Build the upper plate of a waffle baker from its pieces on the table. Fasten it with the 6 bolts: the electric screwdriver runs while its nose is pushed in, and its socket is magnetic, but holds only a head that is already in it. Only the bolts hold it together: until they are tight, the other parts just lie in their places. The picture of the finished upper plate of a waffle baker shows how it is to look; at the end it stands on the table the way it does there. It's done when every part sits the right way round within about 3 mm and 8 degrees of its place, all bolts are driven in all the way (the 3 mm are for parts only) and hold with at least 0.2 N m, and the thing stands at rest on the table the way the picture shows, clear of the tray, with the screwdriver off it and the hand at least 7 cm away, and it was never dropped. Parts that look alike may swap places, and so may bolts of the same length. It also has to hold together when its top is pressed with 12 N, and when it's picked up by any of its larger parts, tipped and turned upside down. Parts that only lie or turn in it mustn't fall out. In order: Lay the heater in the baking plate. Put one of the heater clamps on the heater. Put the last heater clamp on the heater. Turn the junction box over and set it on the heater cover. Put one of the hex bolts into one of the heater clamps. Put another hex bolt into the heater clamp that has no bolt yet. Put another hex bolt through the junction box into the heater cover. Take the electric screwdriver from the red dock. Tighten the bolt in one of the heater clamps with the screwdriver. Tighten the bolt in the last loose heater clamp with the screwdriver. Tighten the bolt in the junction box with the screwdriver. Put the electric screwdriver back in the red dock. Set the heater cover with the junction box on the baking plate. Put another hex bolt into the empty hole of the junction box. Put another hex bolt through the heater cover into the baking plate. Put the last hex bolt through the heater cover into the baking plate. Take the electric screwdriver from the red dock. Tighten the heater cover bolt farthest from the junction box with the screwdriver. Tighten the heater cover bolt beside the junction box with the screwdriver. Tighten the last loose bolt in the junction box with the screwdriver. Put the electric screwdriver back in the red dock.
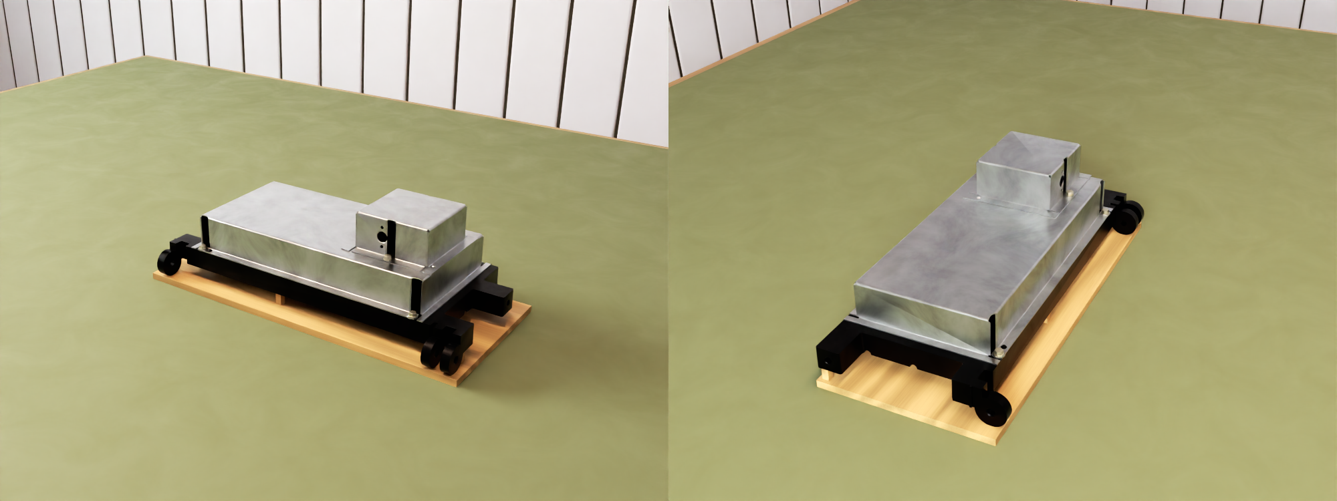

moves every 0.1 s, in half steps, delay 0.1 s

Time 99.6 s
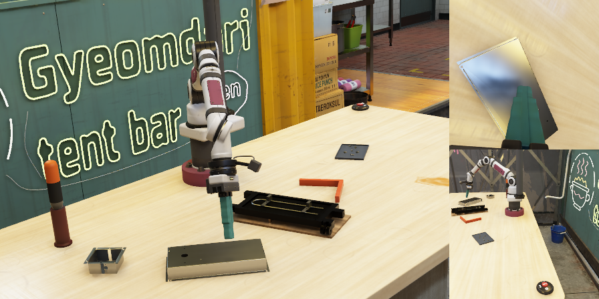C519 R489677593503592462445470422000

R460502448503566466500
R461502447502564465500
R462504448502560465500
R466506453501552470500
R475516463499536480500
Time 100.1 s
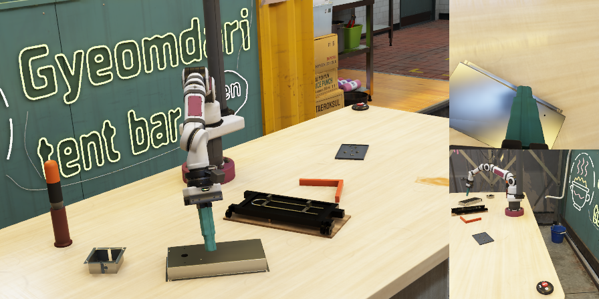C519 R479677580510592463407495464000

R482522476498520488500
R491522486
R498518494
R500514497
R502510499
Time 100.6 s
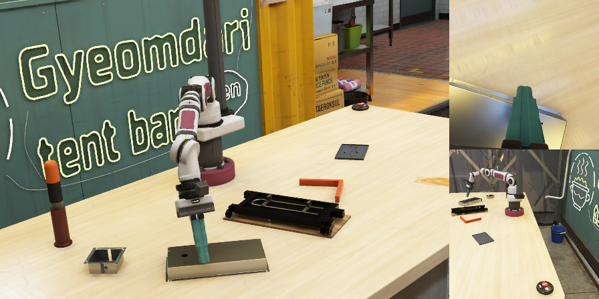C519 R477682577511591461404500472000

hold
hold
hold
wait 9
R500506500
R498520501
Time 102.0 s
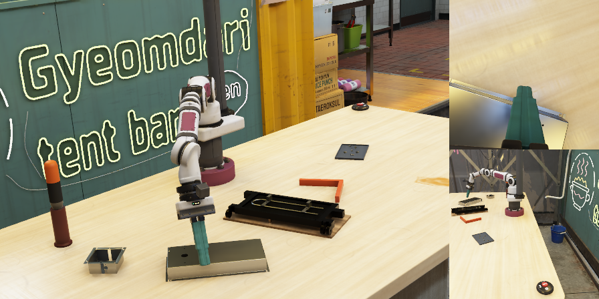C519 R477683577511591461404500472000

R499528506
R499524511
R498514517
R498508523
R497502528
